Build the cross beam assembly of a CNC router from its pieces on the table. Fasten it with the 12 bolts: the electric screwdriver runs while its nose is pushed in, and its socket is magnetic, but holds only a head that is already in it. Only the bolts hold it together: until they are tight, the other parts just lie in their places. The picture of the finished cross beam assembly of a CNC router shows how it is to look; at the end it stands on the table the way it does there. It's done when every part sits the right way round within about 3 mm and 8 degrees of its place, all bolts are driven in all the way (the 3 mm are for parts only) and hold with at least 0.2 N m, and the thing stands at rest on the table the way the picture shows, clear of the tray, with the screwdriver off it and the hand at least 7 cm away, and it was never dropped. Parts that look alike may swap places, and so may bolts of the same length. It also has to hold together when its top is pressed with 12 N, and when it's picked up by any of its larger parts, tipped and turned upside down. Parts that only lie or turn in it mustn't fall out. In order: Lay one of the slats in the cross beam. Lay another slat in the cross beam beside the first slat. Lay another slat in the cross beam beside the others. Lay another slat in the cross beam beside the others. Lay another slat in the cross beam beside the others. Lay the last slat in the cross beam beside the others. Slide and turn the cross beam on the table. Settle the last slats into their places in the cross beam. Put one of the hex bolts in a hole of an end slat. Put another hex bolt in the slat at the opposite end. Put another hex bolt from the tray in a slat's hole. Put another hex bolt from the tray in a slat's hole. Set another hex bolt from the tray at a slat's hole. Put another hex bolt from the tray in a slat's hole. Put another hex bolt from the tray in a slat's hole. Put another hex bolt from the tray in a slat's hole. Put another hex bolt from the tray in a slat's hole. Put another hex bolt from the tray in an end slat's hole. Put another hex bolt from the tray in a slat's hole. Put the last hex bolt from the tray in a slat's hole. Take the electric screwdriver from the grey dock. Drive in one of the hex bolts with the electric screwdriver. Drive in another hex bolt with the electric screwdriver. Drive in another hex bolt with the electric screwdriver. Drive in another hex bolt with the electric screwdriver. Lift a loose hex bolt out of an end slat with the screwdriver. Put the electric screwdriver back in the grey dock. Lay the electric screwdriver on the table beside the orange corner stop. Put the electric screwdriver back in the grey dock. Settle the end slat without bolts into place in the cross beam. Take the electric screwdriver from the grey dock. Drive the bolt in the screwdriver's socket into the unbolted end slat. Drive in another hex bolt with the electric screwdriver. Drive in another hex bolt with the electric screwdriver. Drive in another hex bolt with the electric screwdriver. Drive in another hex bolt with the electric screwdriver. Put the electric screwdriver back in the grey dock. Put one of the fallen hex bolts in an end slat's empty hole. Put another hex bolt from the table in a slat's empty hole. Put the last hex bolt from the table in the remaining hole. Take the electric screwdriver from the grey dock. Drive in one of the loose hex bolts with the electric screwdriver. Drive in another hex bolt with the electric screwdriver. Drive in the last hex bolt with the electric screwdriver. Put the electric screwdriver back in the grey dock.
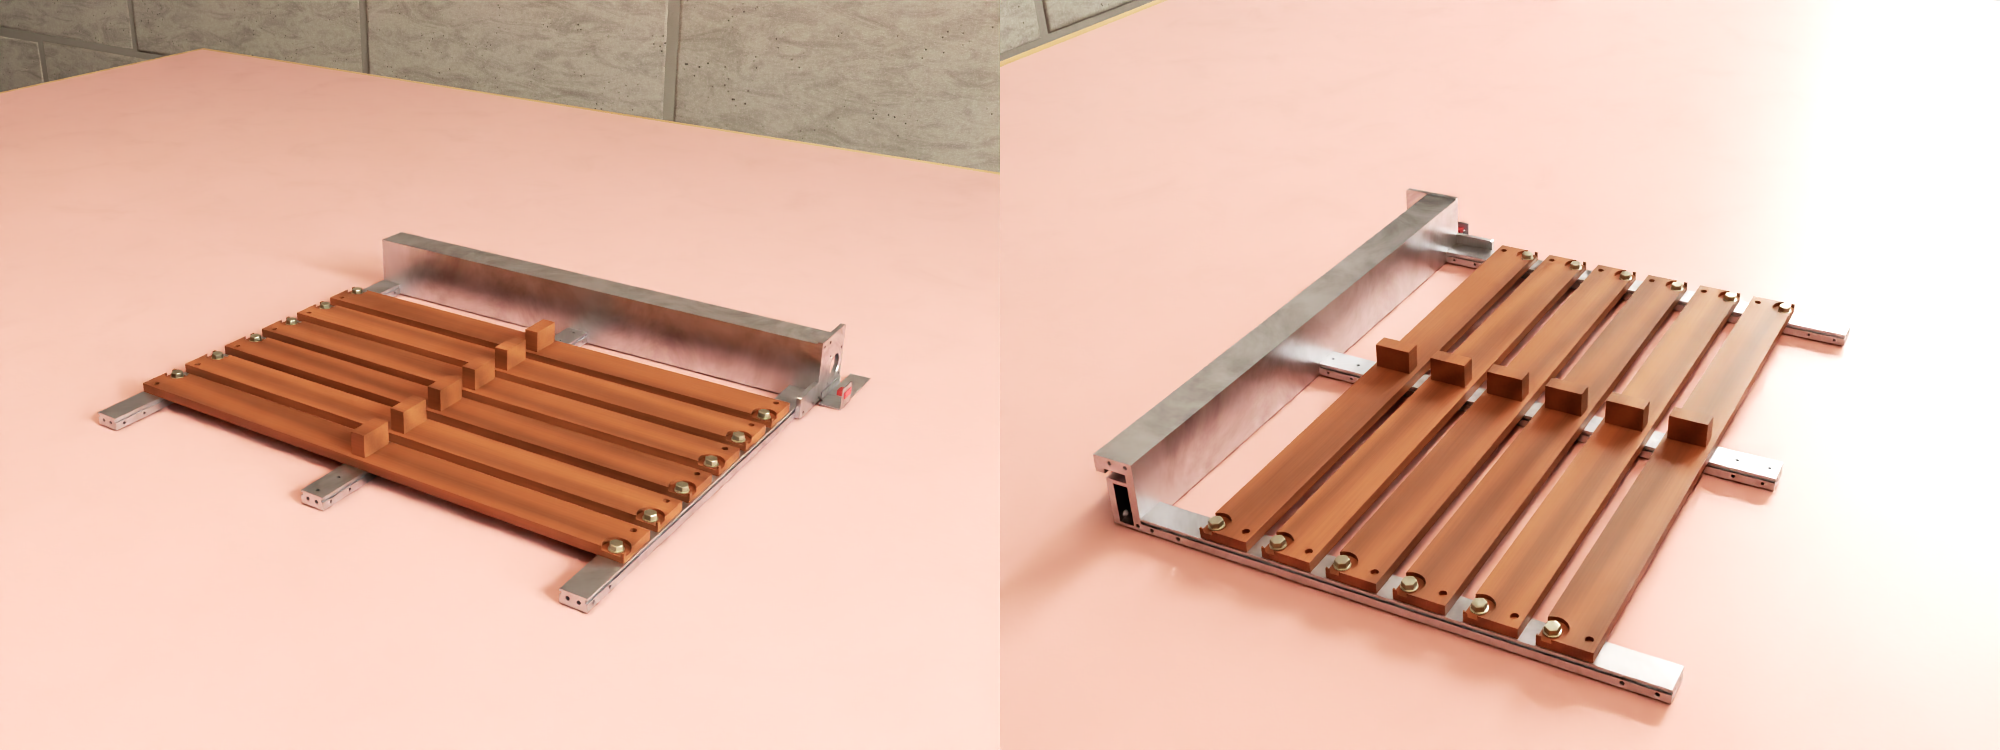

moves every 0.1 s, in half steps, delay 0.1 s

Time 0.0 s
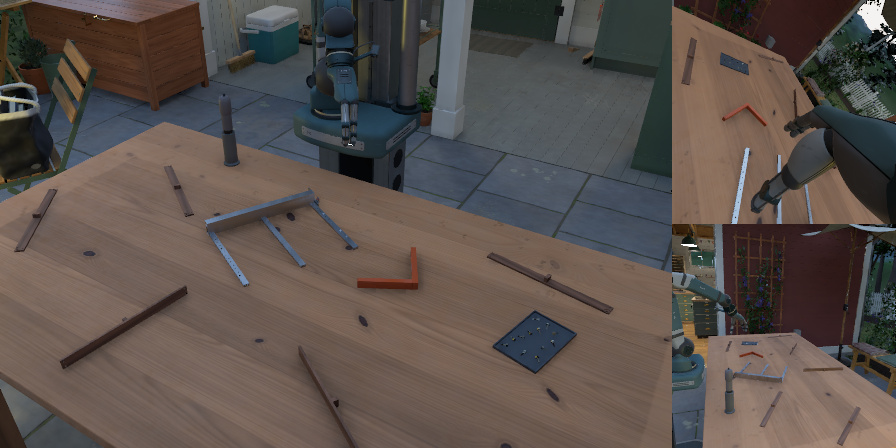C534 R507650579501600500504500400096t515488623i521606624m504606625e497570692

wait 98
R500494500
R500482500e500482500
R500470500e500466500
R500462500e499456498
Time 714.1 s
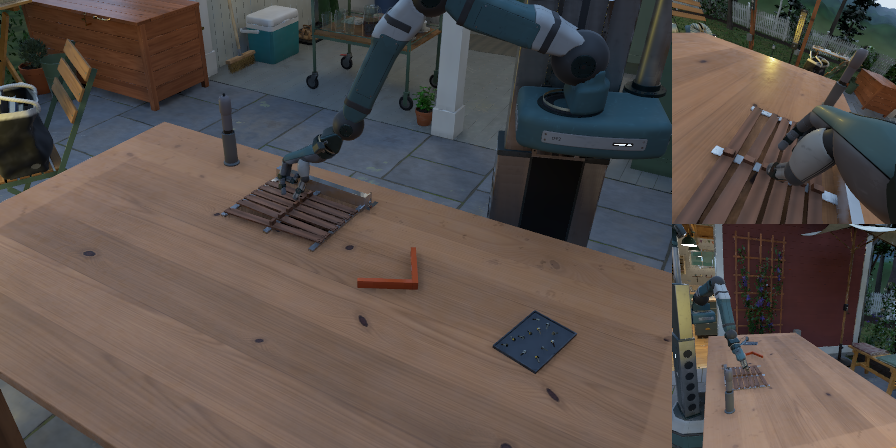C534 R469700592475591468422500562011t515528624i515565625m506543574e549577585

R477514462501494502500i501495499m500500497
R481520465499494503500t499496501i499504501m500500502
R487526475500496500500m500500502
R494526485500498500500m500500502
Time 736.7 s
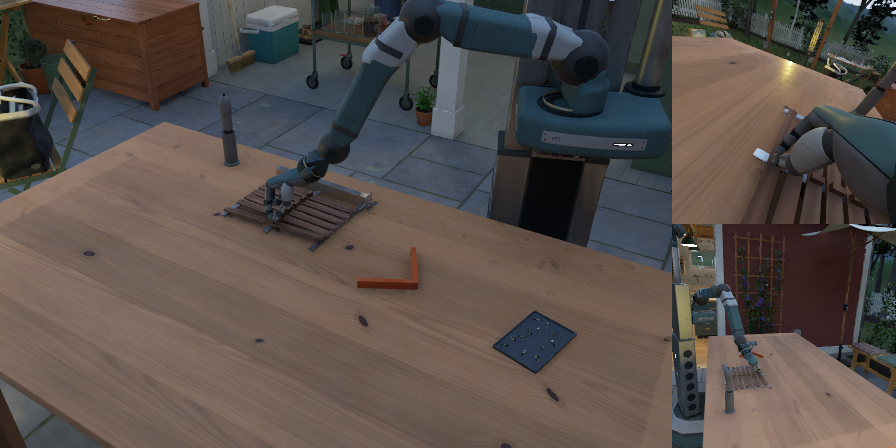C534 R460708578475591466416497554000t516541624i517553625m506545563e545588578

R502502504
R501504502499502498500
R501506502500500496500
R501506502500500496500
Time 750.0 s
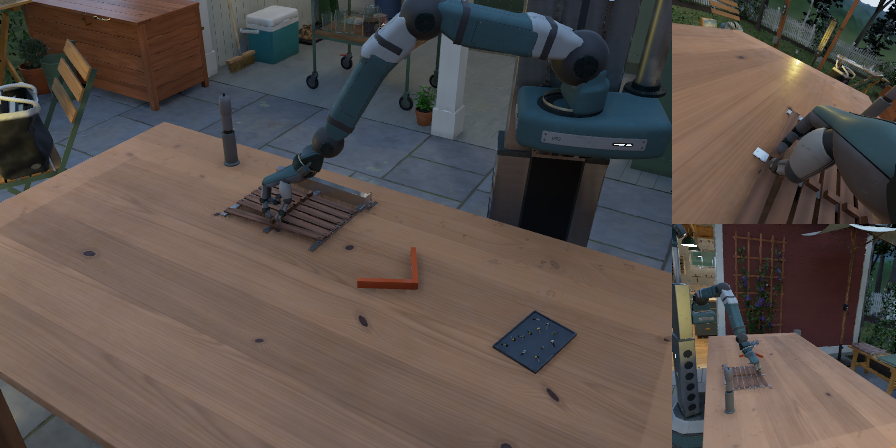C534 R460707577484594470412500548006t515531624i516562625m506544572e546586578

R500504500m500500502
hold
Rt500506500i501494500
Rt500505500
Rt500505500i501494500
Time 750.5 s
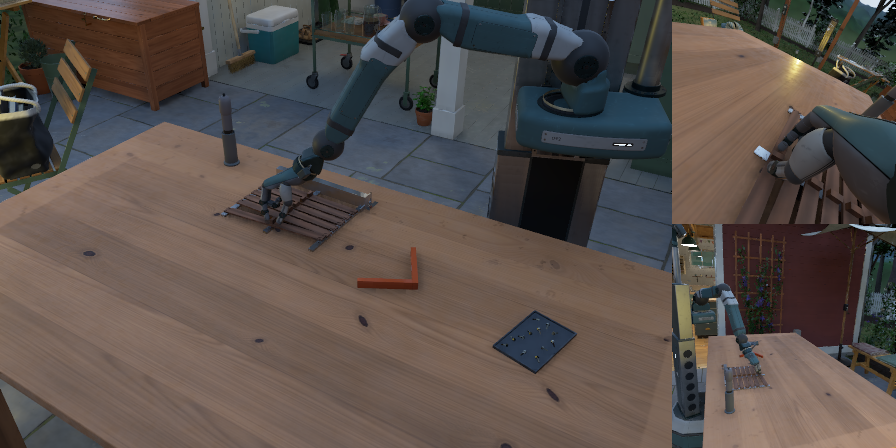C534 R460708577484594470412500548009t515529624i515564626m506543574e545588578

Rt499505500i500494500
Ri500494500
Rt500505500i501493500
Rt500503500i500499499
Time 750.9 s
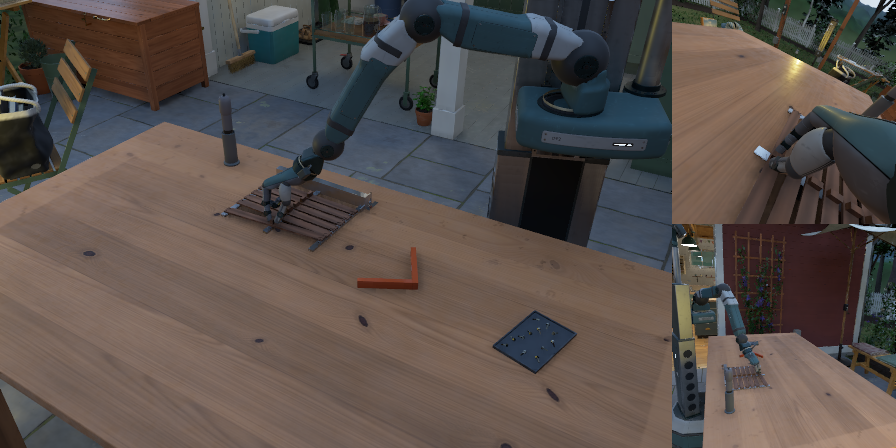C534 R460708577483594470412500548000t515536625i516556626m506544574e545588578

Rt501504499i501494498m500500499
Rt501508497i502490497m500500497
Ri502490497
Rt500509497i501489497m500500497
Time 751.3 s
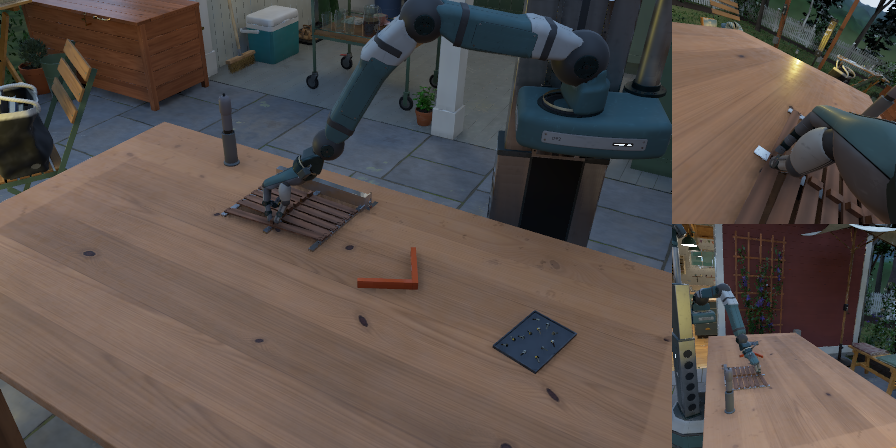C534 R460708577484594470412500548000t515537625i516555626m506544573e545588578

Ri501490497m500500497
Rm500500497
Rm500500497
Rm500500497
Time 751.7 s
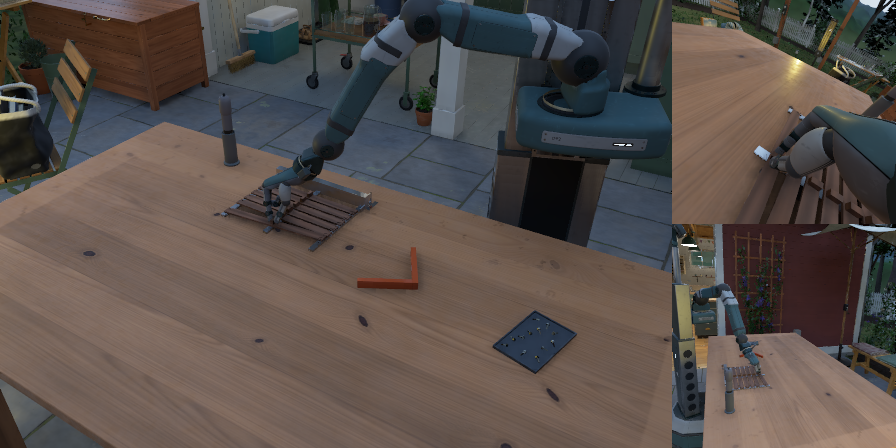C534 R460708577483594470412500548000t515536625i516554626m506544569e545588578

Rm500500497
Rm500500497
R500498500m500500497
R500496500m500501498
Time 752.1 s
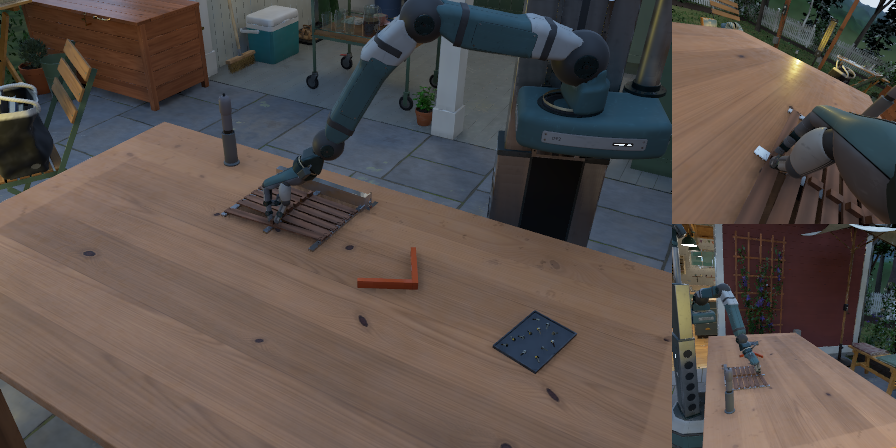C534 R460708577483594470412500548000t515536625i516554626m506544565e545588578

R500492500t501509497m500501498
R500490500
R500482500
R499476498
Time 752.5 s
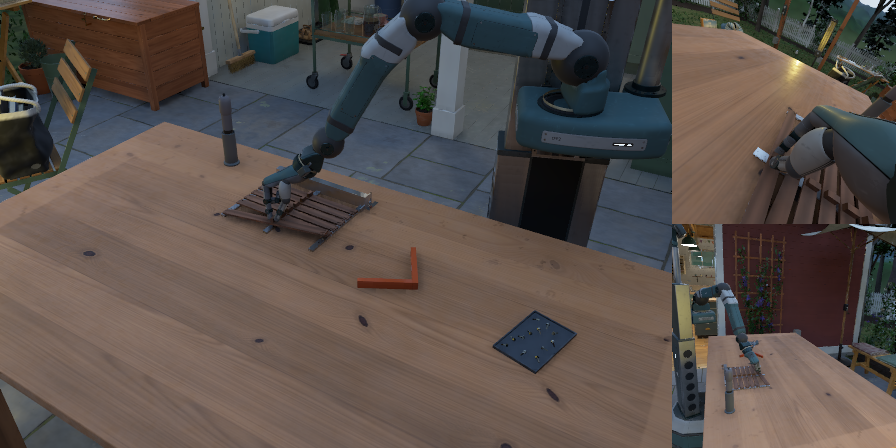C534 R460707577483594470412500548000t515536624i516554626m506545563e546586578

R499478498
R501486497
R502494499
hold
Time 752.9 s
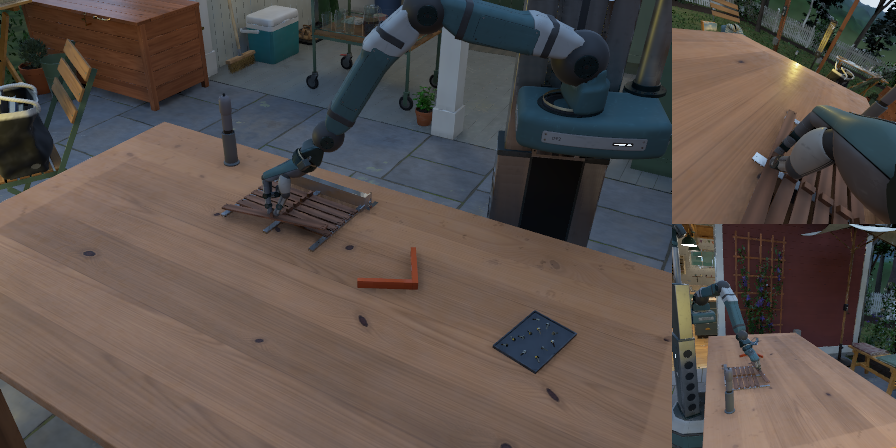C534 R460703577483594470412500548000t515536624i516554626m506545563e547583578

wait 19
Rt502509498
hold
hold
hold
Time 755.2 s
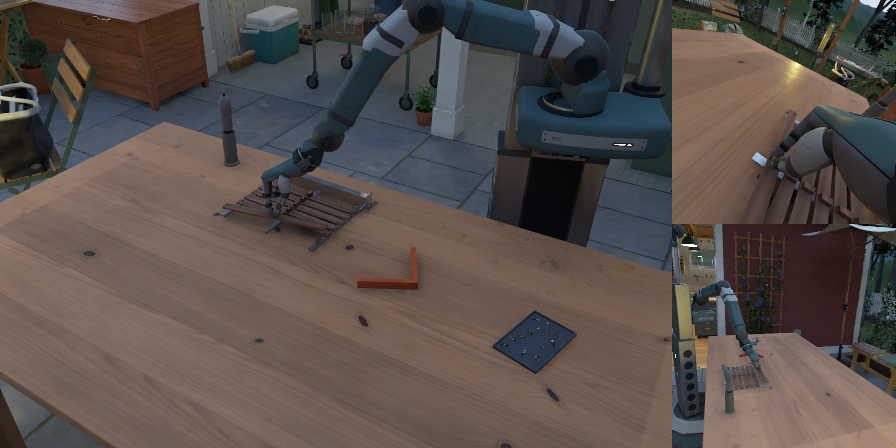C534 R460703577483594470412500548000t515536625i516554626m506545563e547583578

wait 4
R501500502498502501500
R506500506492510507500
R510504510486518512500
R510506510484520513500
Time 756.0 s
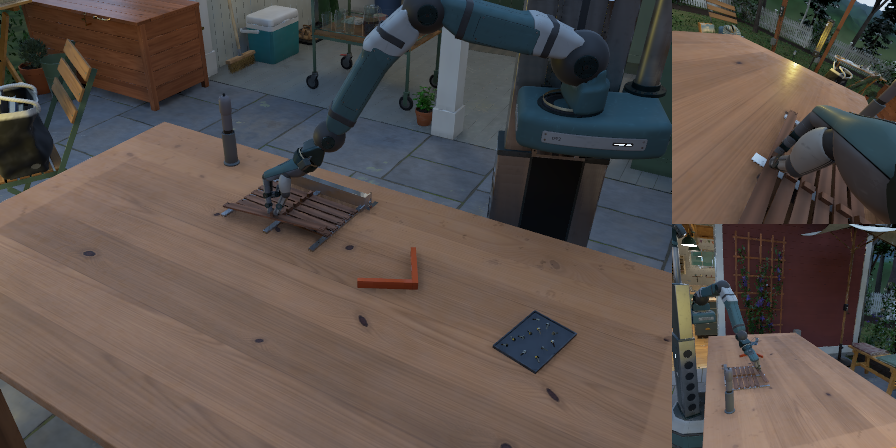C534 R460703577481593469414499551000t515536625i516554626m506545563e547583578

R507510510484518513500
R506516506489514508500
R505518504493508504500
hold
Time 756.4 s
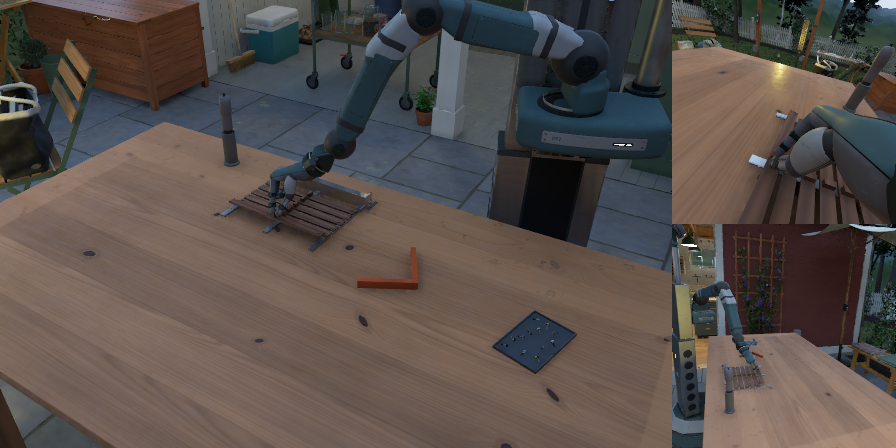C534 R461705579468587462422498562000t515536625i516554626m506545563e546586579

hold
hold
R500500500
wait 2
Ri501491497
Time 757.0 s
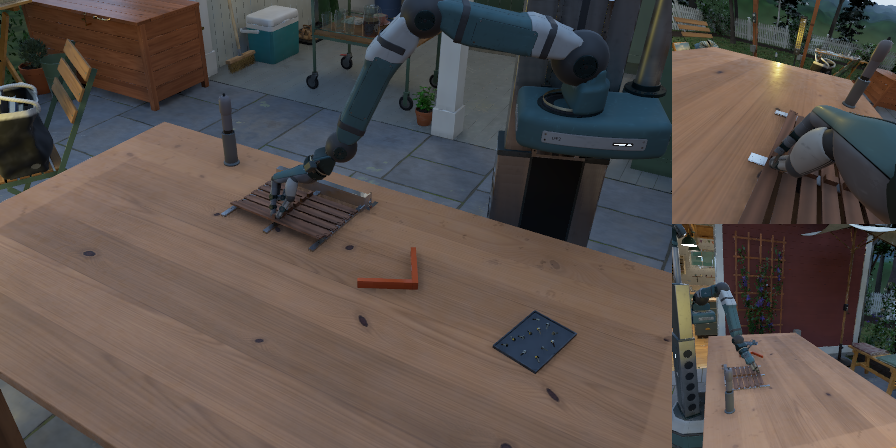C534 R461706579467586462422498563000t515536625i516554626m506545563e546586580

hold
hold
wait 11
R498500501503498501500
hold
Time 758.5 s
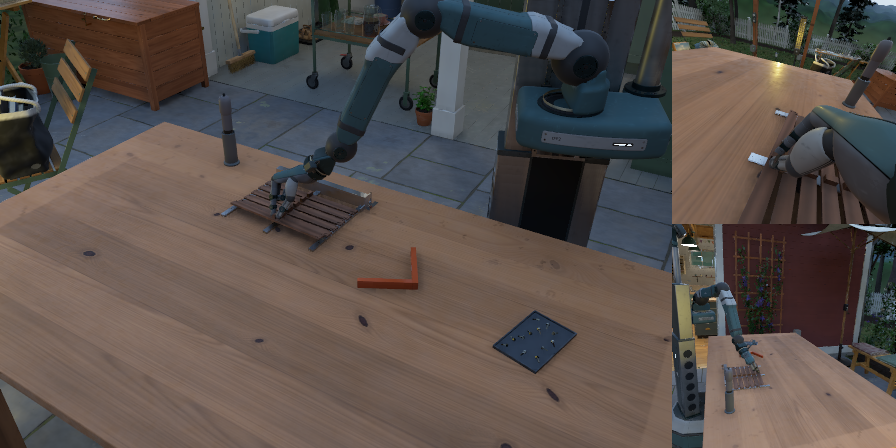C534 R461706579467586462422498563000t515536625i516554626m506545563e546586579

R497498499502498499500
R499498498504496498500
hold
R500498500502498499500t501510497
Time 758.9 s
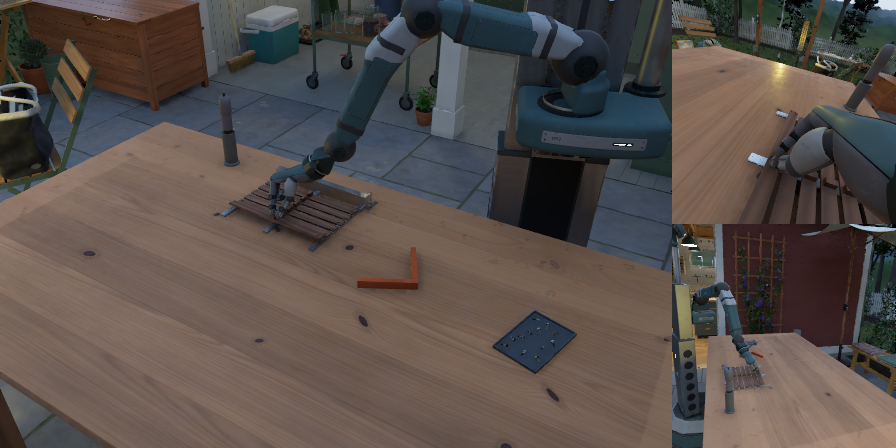C534 R461706579469588463420497561000t515536625i516554626m506545563e546586579

hold
hold
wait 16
R500500500
R500504500t502510497
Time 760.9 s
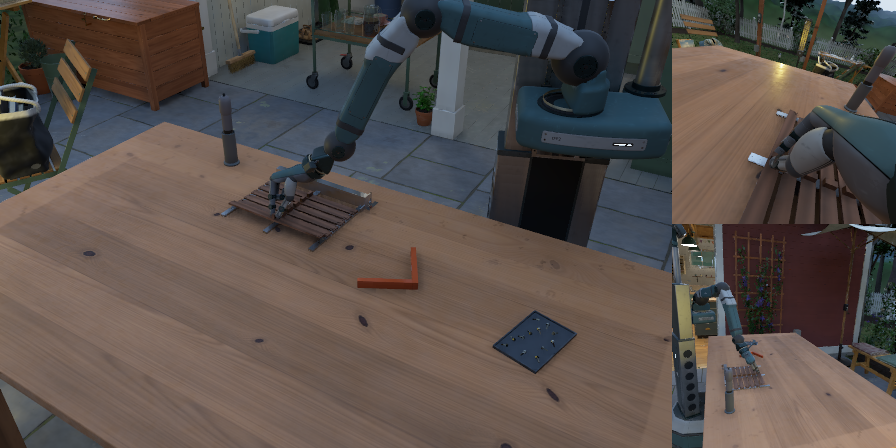C534 R461706579469588463420497560000t515536625i516554626m506545563e546586579

R500508500499500498500
R499508498
R499506498
R500504500
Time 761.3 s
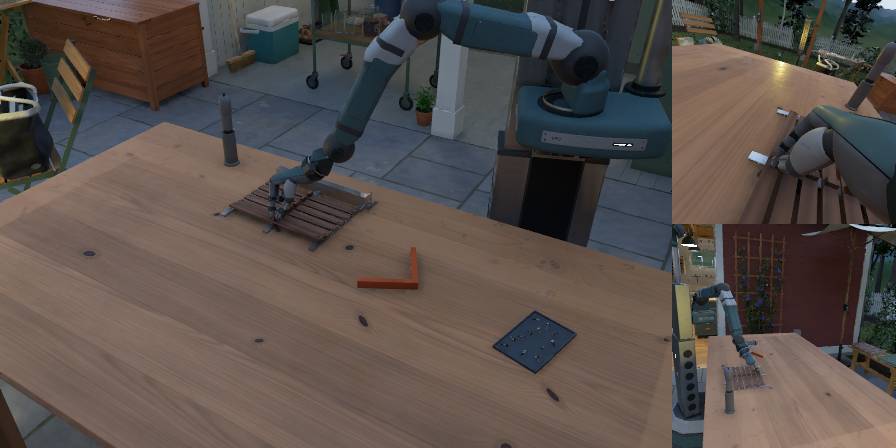C534 R461707579470588463420498560000t515536625i516554626m506545563e546587579

R501504502
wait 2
R500500500
hold
R502502499499500503500
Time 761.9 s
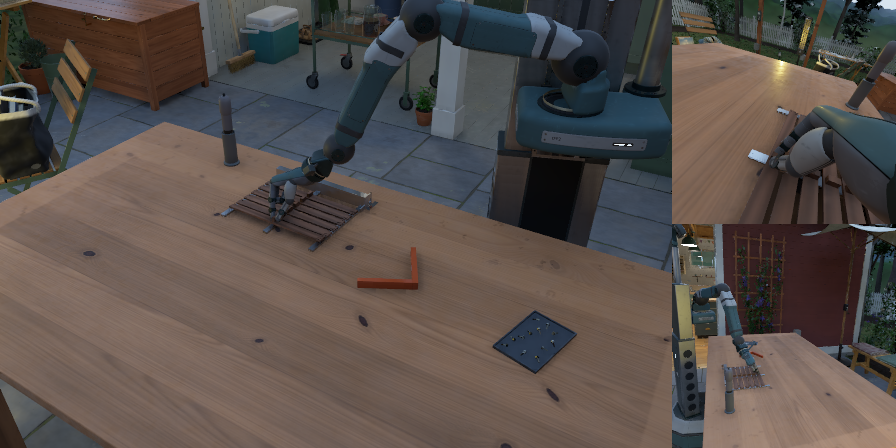C534 R461708579470588463420498560000t515536625i516554626m506545563e545588579

R502504499500500504500
R502504499500500504500
R502504499
hold
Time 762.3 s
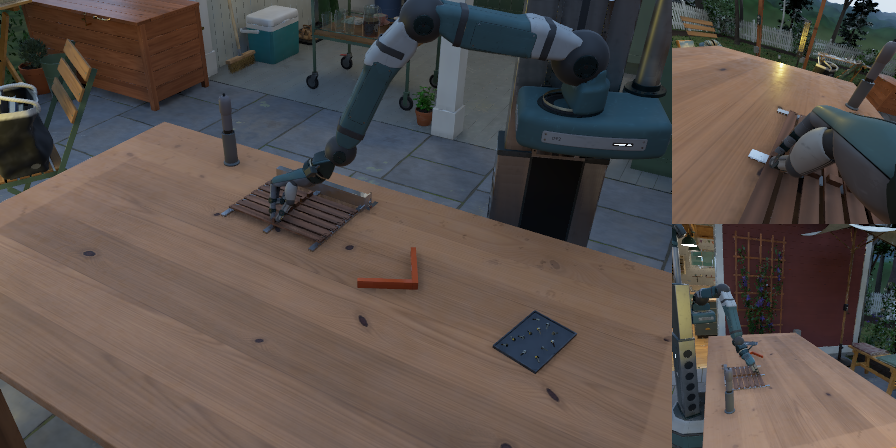C534 R461708579468587463420496560000t515537625i516555626m506545563e545588579

hold
hold
hold
hold
hold
Rt501509497
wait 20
Rt501508498i502491497
Rt500504499i500496499
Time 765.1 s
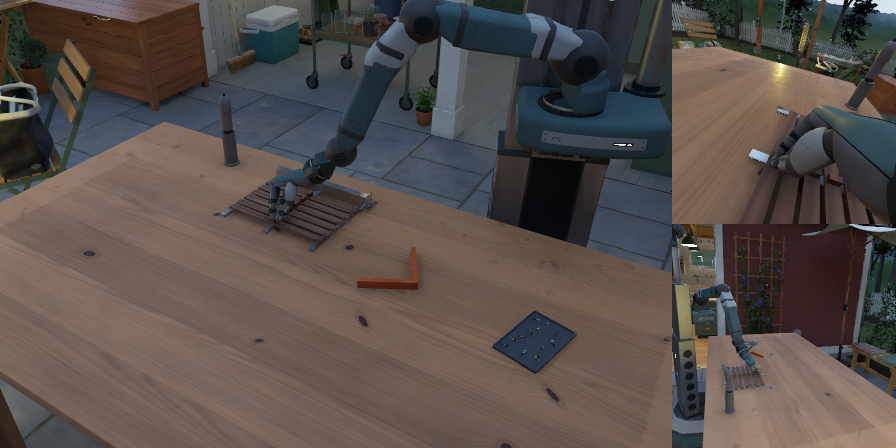C534 R461708579468587463420496560000t516537625i516555626m506545563e545588579

Rt500499500i500501500
Rt500497500i499502500
Rt500495500i500504500
Rt500487500i499514499m500500502
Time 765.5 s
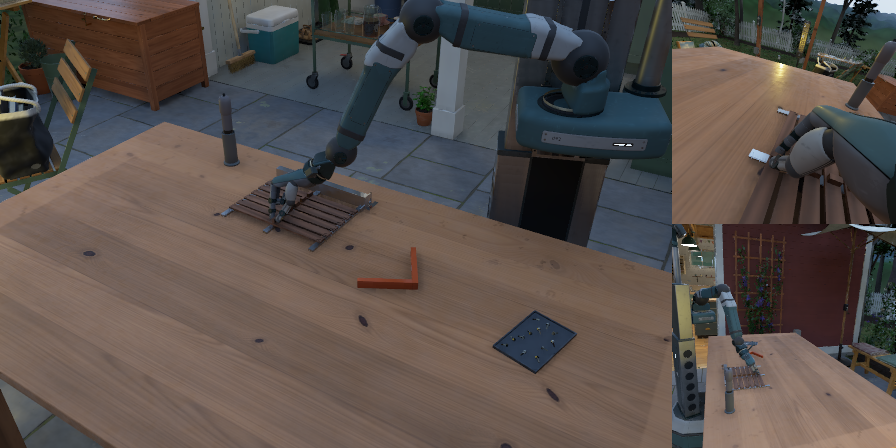C534 R461709579468587463420496560000t516536625i516556627m507545563e545588579

Rt499486500i499515500m500499507
Rt499487499i500508499m500500506
Rt498491499i500500499m500500503
Rm500498504
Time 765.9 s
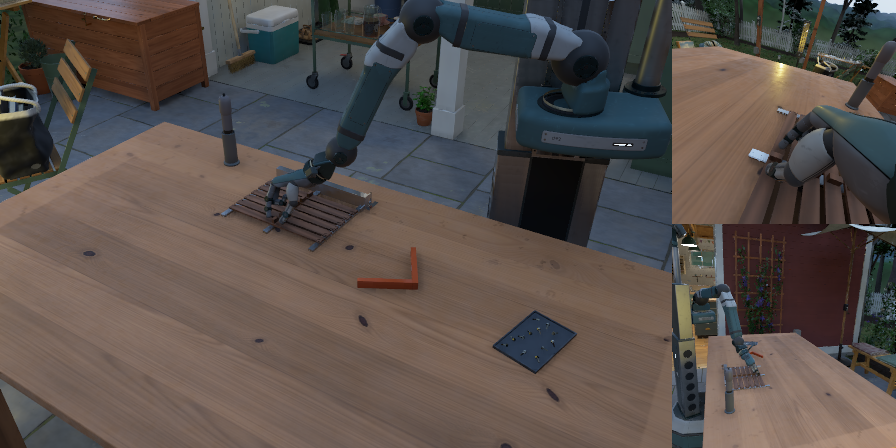C534 R461709579468587463420496560019t516522624i515569626m507544568e545588579

Rm500498504
Rm500500505
Rt499500501m500500502
Rt499501501m500501501
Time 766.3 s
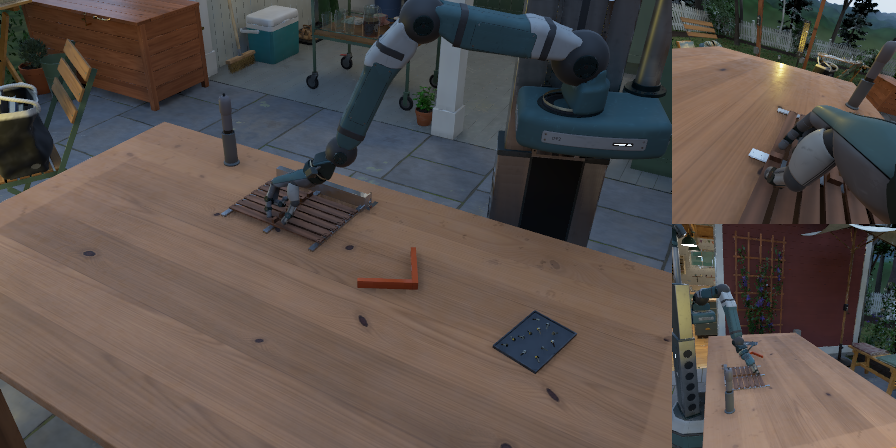C534 R461709579468587463420496560020t515520623i515568625m507543573e545588579

Rm500501501
Rt499502501
Rt499502501
Rt499503500
Rt499503500
Rt499503500
Rt499503500
hold
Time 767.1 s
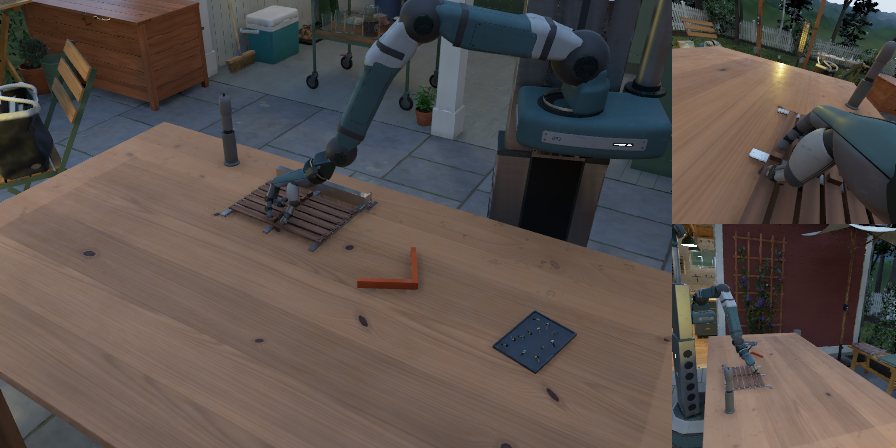C534 R461708579468587463420496560018t515523625i515567625m507544574e545588579

Rt499503499
R499496503
R499488503t499503499
R508480502
R521476500t500501500
R531484499
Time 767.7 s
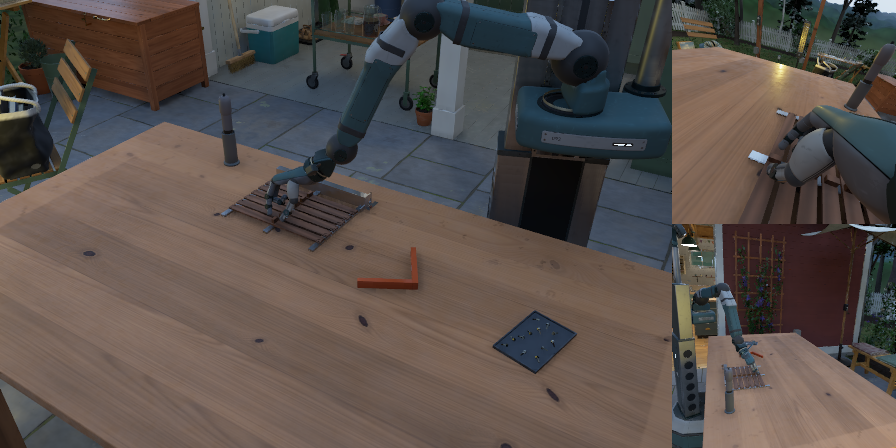C534 R462706579468587463420496560015t514526624i515567625m507544574e546586579

R539494497t501500500
R538500498
R527500499
R515500499500500500500
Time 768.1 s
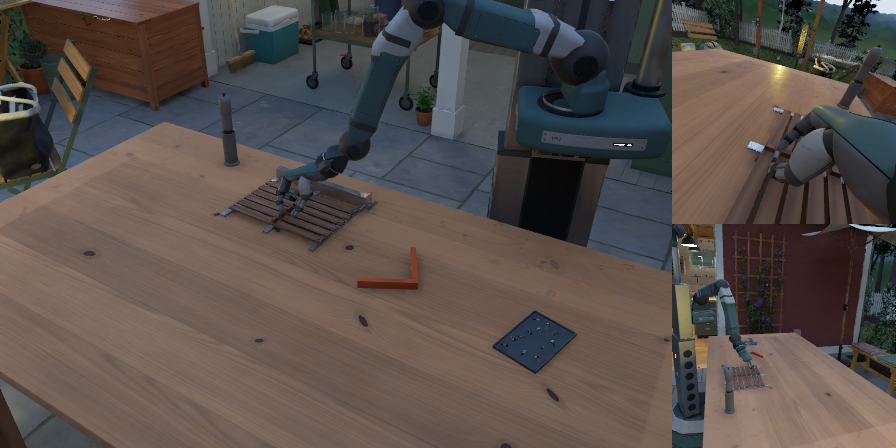C534 R470704579467587464421496561014t515526624i515567625m507544574e547581580

hold
hold
hold
hold
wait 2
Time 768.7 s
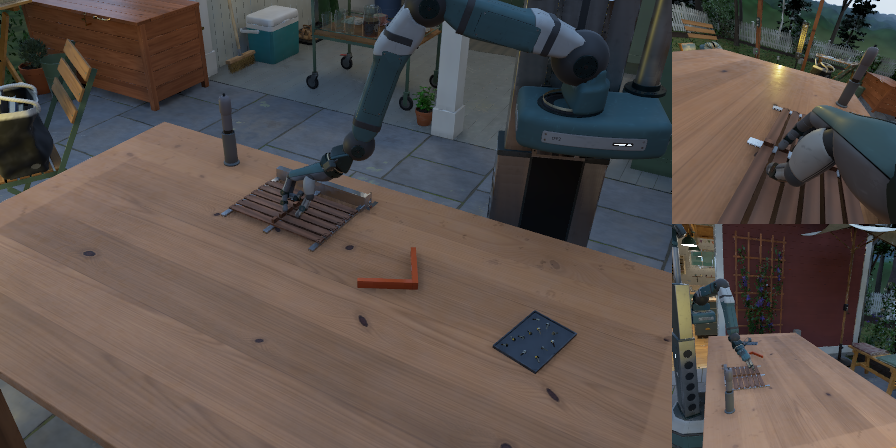C534 R471704579467587464421496561014t515526624i515567625m507544574e548580580

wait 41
R500492500
R500478500
R500476500
R500488500
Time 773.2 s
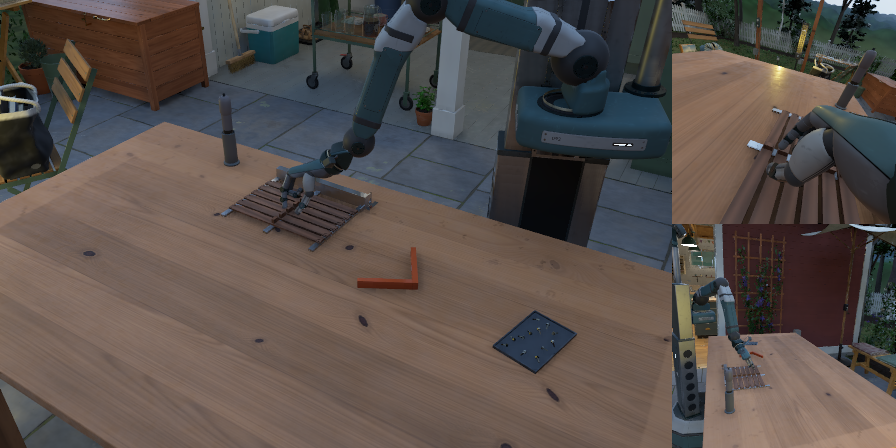C534 R471701579467587464421495561014t515526624i515567625m507544574e548578579

R500496500
hold
hold
hold
Ri500501501
